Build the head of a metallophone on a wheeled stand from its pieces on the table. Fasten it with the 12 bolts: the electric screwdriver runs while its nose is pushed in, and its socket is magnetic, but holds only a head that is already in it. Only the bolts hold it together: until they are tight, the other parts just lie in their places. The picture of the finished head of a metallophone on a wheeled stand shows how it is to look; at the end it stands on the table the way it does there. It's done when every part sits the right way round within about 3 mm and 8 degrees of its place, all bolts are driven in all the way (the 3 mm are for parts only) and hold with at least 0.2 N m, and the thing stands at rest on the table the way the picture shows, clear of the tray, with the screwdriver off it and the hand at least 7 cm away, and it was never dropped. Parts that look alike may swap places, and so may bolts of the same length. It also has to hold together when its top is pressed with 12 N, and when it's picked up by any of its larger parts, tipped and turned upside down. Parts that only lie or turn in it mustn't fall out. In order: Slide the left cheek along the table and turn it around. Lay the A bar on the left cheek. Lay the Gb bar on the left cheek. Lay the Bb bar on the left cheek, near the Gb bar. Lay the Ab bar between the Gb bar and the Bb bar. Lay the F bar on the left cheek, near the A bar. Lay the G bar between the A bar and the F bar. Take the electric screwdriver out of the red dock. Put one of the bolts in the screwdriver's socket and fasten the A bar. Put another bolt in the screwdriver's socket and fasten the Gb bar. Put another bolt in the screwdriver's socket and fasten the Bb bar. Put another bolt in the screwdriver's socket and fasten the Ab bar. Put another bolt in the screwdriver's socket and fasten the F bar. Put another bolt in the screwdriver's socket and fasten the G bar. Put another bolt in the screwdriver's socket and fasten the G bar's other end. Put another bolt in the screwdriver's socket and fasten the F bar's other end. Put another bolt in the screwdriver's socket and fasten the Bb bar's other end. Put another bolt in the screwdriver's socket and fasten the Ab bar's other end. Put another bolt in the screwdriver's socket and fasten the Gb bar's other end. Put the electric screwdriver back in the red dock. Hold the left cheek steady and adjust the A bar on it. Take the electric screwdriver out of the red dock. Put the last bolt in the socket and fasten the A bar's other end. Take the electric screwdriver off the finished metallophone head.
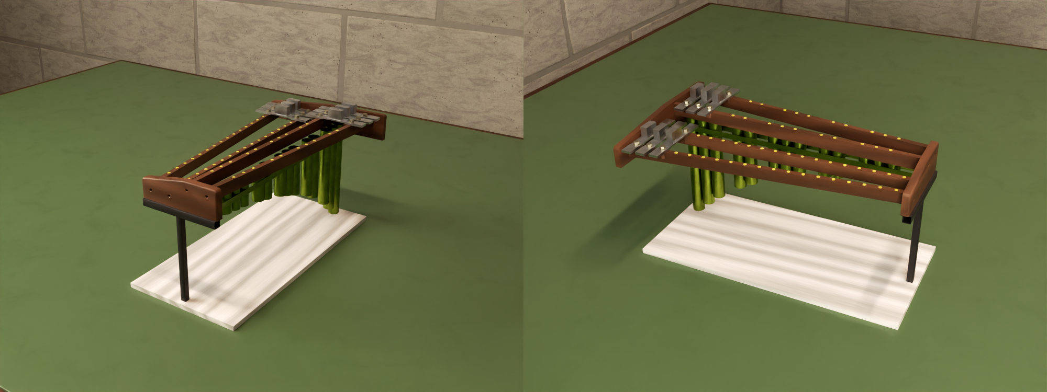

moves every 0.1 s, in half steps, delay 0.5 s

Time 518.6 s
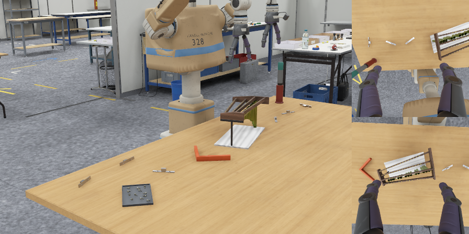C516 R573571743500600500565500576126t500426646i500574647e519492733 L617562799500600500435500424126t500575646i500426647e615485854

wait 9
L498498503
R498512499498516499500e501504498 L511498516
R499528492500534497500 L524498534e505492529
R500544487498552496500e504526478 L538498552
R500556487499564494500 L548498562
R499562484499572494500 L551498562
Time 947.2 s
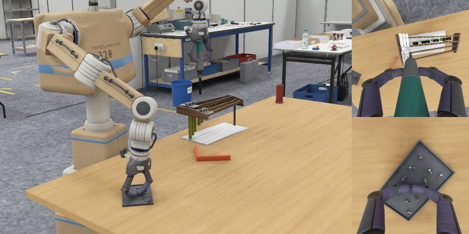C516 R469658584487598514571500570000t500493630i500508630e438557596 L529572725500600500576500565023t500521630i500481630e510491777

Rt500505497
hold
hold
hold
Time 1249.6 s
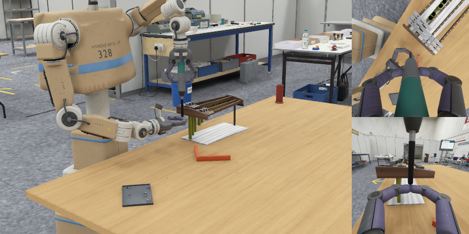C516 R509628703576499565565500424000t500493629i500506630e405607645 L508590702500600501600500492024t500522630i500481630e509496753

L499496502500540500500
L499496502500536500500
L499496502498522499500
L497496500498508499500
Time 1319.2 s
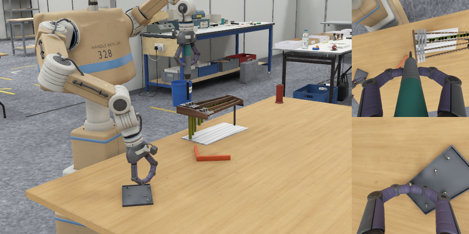C516 R479651600527596511432526432000t500493629i500506630e413556582 L512575705501600501576499565023t500521630i500481631e507491757

R514484557543554516500
R512486557545554517500
R513488558547554518500
R515486559545552520500
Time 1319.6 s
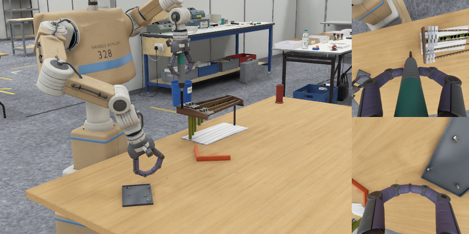C516 R483648613531591529409537480000t500493629i500506630e413559583 L508583701500600501576499565023t500521630i500481631e509496753

R516484558546550523500
R516486555546550526500
R514486557549550528500
R514486557548548530500
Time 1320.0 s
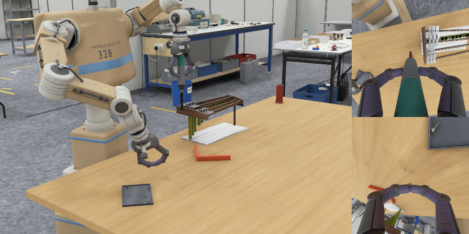C516 R485645624534584542406527522000t500493629i500506630e412564585 L508583701500600501576499565023t500521630i500481631e509496754

R516486558550546531500
R516486558550546534500
R514486554550544536500
R513484555550542536500
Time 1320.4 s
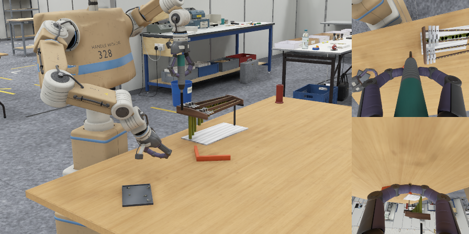C516 R489643636538574555420497559000t500493629i500506630e412569588 L508583701500600501576499565023t500521630i500481631e509496754

R514486557552542538500
R515486559553542539500
R514488557555538540500
R514486557557536541500
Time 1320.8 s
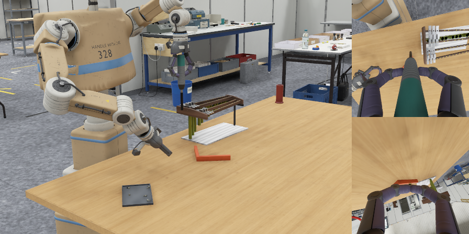C516 R493640648542562566449455574000t500493629i500506630e412577592 L508583701500600501576499565023t500521630i500481631e509496754

R514486557555536543500
R513486558555534543500
R513486558557532544500
R516488558557530544500
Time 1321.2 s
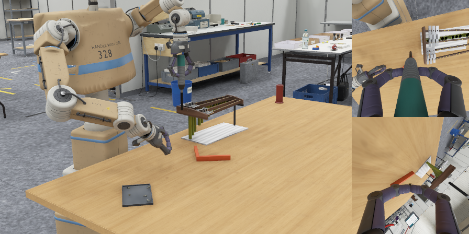C516 R496637661548546575493417556000t500493629i500506630e411585599 L508583701500600501576499565023t500521630i500481631e509496754

R516490558557530544500
R515488559560528544500
R513486558560526544500
R513486558561526545500
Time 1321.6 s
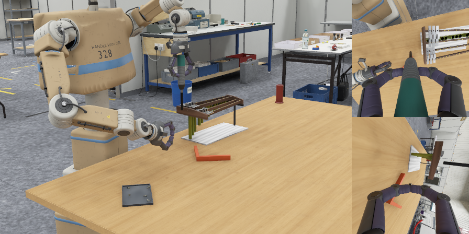C516 R499634671554533578527406521000t500493629i500506630e409593609 L508583701500600501576499565023t500521630i500481631e509496753

R513486558563524543500
R512488557561522542500
R511488554559520541500
R511488551557518537500
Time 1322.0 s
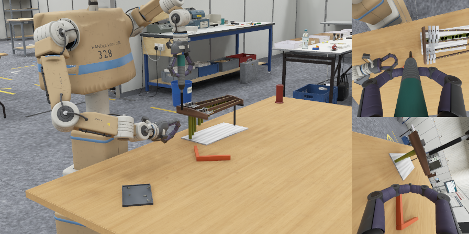C516 R503632685562517577559426469000t500493629i500506630e408601622 L508583701500600501576499565023t500521630i500481631e509496753

R509490545550516531500
R506492532534510521500
R502496517517506511500
hold
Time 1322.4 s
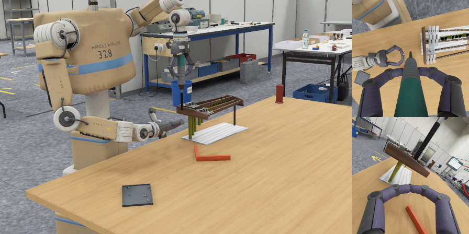C516 R506629695569506572568463437000t500493629i500506630e405606638 L508583701500600501576499565023t500521630i500481631e509496753

hold
hold
hold
hold
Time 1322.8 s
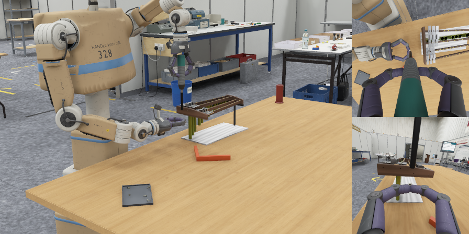C516 R508628703575499566566499425000t500493629i500506630e404607648 L508583701500600501576499565023t500521630i500481631e509496753

hold
hold
hold
hold
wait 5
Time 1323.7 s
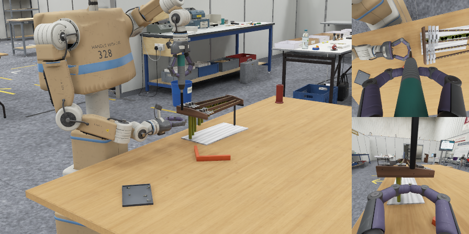C516 R509628703576499565565500424000t500493629i500506630e404607648 L509583701500600501576499565023t500521630i500481631e509496753

Ri500491494
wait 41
L499502502
L498516503e504506495
L496526505
L495528504
L496522502
R499496502 L496510502
hold
R497496500
hold
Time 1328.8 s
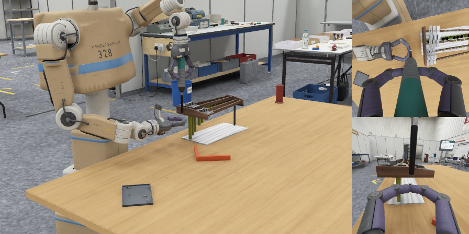C516 R509628703576499565565500424000t500493629i500506630e404607648 L508588702500600501576499565023t500521630i500481631e510498753

hold
hold
hold
hold
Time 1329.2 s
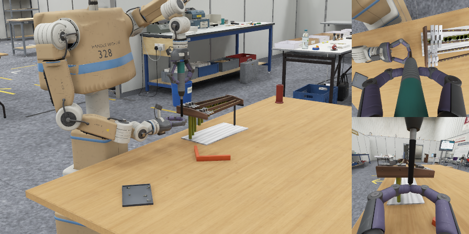C516 R509628703576499565565500424000t500493629i500506630e404607648 L508590702500600501576499565023t500521630i500481631e511499752

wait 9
L499498502
hold
L497500500
L496500502
L496500502500514500500
L497498500500530500500
L497496500500538500500
L497496500500540500500
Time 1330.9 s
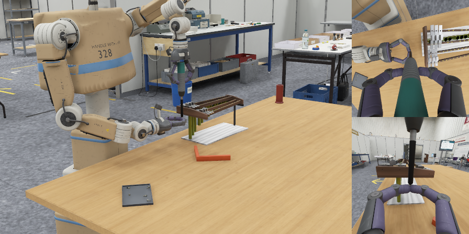C516 R509628703576499565565500424000t500493629i500506630e404607648 L508590702500600501576499565023t500521630i500481631e511499752

L496496502500540500500
L496496502500540500500
L496496502500540500500e494490498
L496496502500540500500
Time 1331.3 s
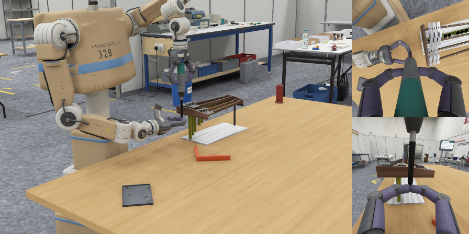C516 R509628703576499565565500424000t500493629i500506630e404607648 L508591702500600501586499551023t500521630i500481631e511499752

L496496502500540500500
L496496502500540500500
L496496502500540500500
L496496502500538500500
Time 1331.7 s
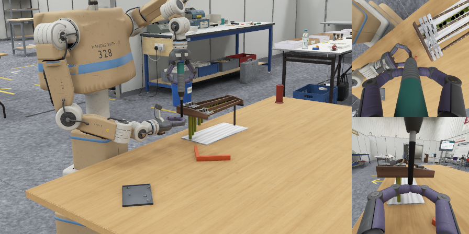C516 R508628703576499565565500424000t500493629i500506630e404607648 L508590702500600501598499520023t500521630i500481631e510498752

L497496500500540500500
L497496500500540500500
L498498503500540500500e493492499
L498498503500538500500
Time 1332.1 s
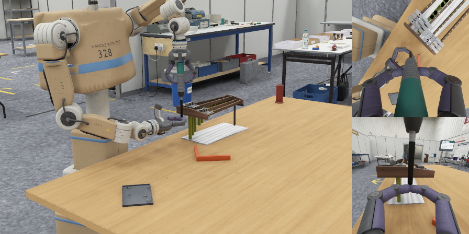C516 R509628703576499565565500424000t500493629i500506630e404606648 L507590702501600501600499494023t500521630i500481631e509496752

L498496503500540500500
L498496503500538500500
L497498500500526500500
L497498500
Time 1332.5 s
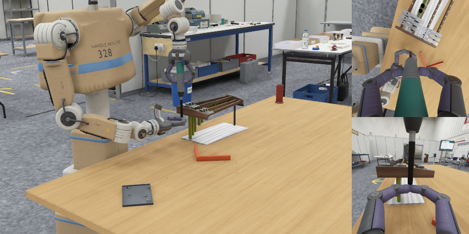C516 R508628703576499565565500424000t500493629i500506630e404607648 L507591702501600500592499462023t500521630i500481631e508495752

L497496500500502500500
hold
hold
hold
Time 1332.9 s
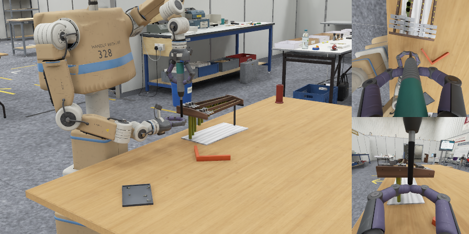C516 R508628703576499565565500424000t500493629i500506630e404607648 L507591702501600500582499442023t500521630i500481631e507494752

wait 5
L499498502500486500500
L499496502500470500500
L499496502500462500500i500521488
L499498502500460500500
L499498502500460500500
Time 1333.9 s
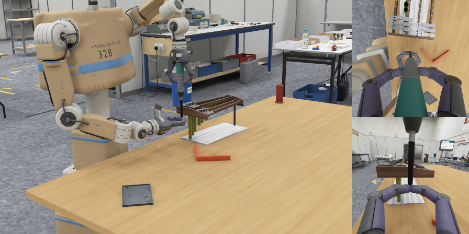C516 R508628703576499565565500424000t500493629i500506630e404607648 L507591702501600500581499442023t500521630i500481631e507494751

L497496500500460500500
L498496499500460500500e501502496
L498498499500460500500
L497496500500460500500
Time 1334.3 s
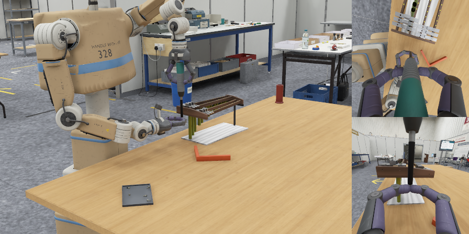C516 R509628703576499565565500424000t500493629i500506630e404607648 L507591702501600500595499468023t500521630i500481631e508495752

L499496502500460500500
L500494500500460500500
L500494500500460500500
L499494502500462500500
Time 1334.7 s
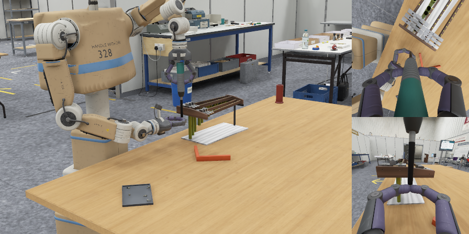C516 R509628703576499565565500424000t500493629i500506630e404606648 L507591702501600500600499493023t500521630i500481631e508496752

L497494500500460500500
L497494500500460500500
L499496502500460500500
L499496502500460500500
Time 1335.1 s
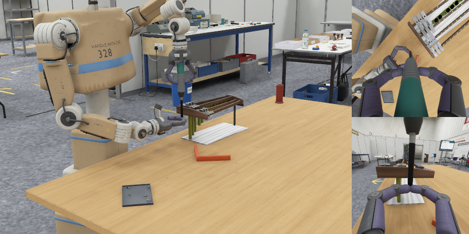C516 R509627703576499565565500424000t500493629i500506630e404606648 L508591702501600500598499522023t500521630i500481631e510497752

L499496502500462500500e500502497
L497496500500474500500
L497494500
L497494500500498500500
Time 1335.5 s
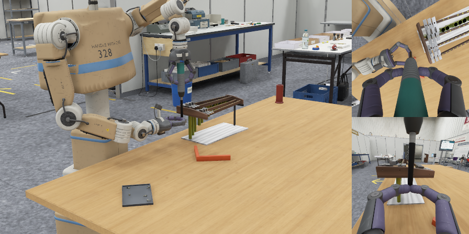C516 R509628703576499565565500424000t500493629i500506630e404606648 L508591702500600500585499552023t500521630i500481631e511499752

hold
hold
hold
hold
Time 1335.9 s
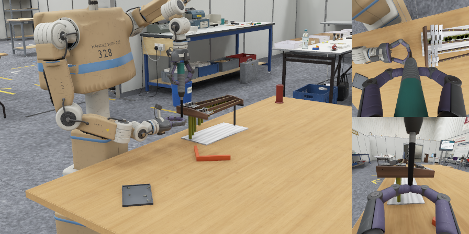C516 R509628703576499565565500424000t500493629i500506630e404606648 L508591702500600500576500565023t500521630i500481631e511499752

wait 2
L499496502
hold
Rt500503499i500495497 L497498500
Rt500500499i500499500
Rt500498500i500502500
Rt500495500i500505500
Rt500494501i500507500
R499498502
Rt500498500
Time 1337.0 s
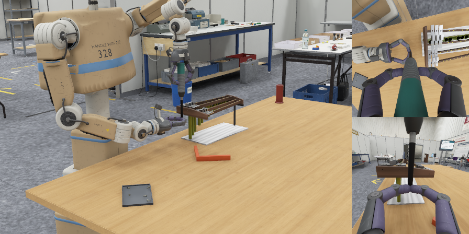C516 R509628703576499565565500424000t500493630i500506630e404606648 L508591702500600500576500565023t500521630i500481631e511500752

hold
hold
hold
L499494502
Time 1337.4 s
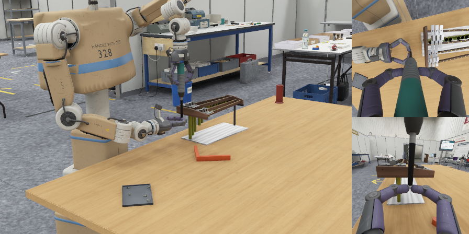C516 R509628703576499565565500424007t500487630i500511630e404606648 L508591702500600501576499565023t500521630i500481631e511500752

L499490502
L497486500
L497482500
L499478502
L499474502
L497472500
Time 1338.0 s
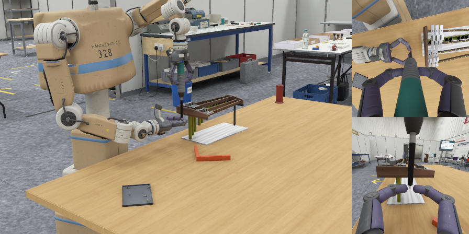C516 R509628703576499565565500424010t500486630i500513630e404606648 L508591702500600500576500565023t500521630i500481631e511499752

L497470500
L499474502
L499484502
hold
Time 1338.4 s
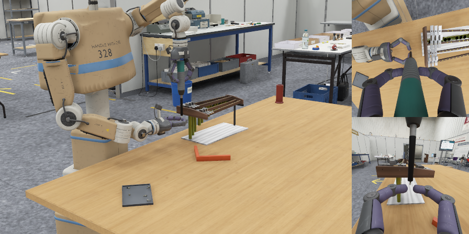C516 R509628703576499565565500424010t500486630i500513630e404606648 L508587702500600500576500565023t500521630i500481631e510497753

hold
hold
hold
Li500521487
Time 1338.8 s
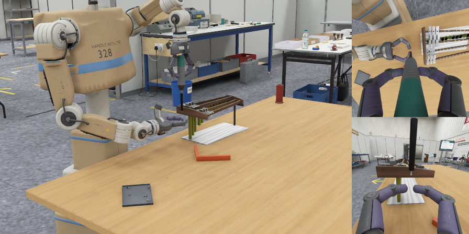C516 R509628703576499565565500424010t500486630i500513630e404606648 L508583702500600500576500565023t500521630i500481631e509495754

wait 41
Re506500479
Re508498461
Re511496453
Re515494458
Re516492459
R499492502497500500500e517490462 L498492503
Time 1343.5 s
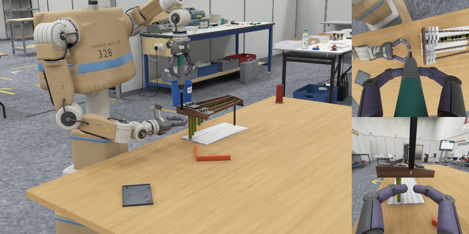C516 R509628703576499565565500424010t500486630i500513630e404606647 L508583702500600500576500565023t500521630i500481631e509495754

R500468500487504507500 L502474504
R503438502475508516500e493494469 L507452508
R511410509472518524500 L526454528498502499500
R525402514472526526500 L549470551
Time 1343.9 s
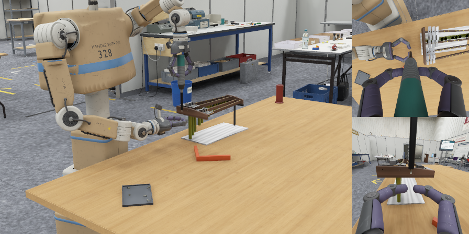C516 R509628703576499565565500424010t500486630i500513630e406605638 L508583702500600500576500565023t500521630i500481631e509495754

R553430523480532530500 L565486563500502500500
R577466532488536531500e579490597 L571494562499502502500e510498549
R562506531495530526500 L564504555498502499500
R534528519500524520500 L551514545498502499500
